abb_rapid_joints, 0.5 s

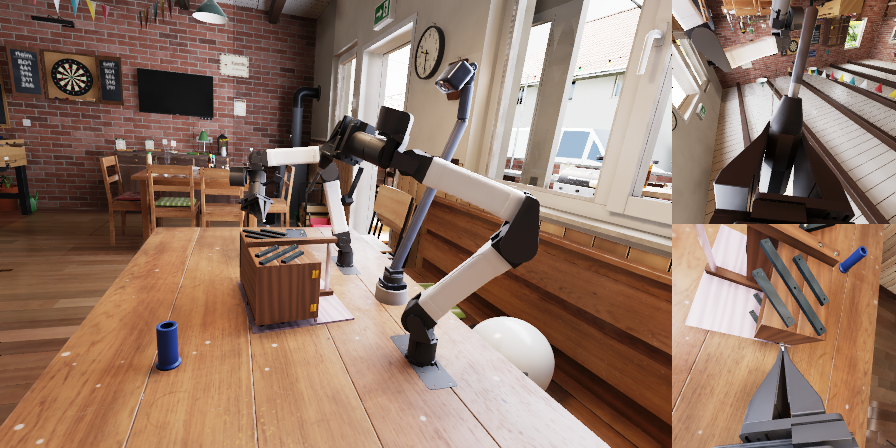R joints -9 15 82 83 51 47, 385 -215 202, 9 62 -78, 81 41 43, 1. L joints 38 -39 112 5 59 -10, 246 53 444, 35 -92 18, 88 39 27, 34. Camera 474 923 483, -28 -93 -24, -96 27 7
T_ROB_R: MoveAbsJ [-8.5,15.0,82.4,82.6,51.1,47.3], vmax, fine, tool0;
T_ROB_R: g_MoveTo 1.4;
T_ROB_L: MoveAbsJ [37.8,-38.9,111.8,5.2,59.1,-10.0], vmax, fine, tool0;
T_ROB_L: g_MoveTo 34.2;

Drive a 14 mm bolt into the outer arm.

T_ROB_R: MoveAbsJ [5.3,12.4,84.3,77.8,42.2,66.8], vmax, fine, tool0;
T_ROB_R: g_MoveTo 0.0;
T_ROB_L: g_MoveTo 22.7;
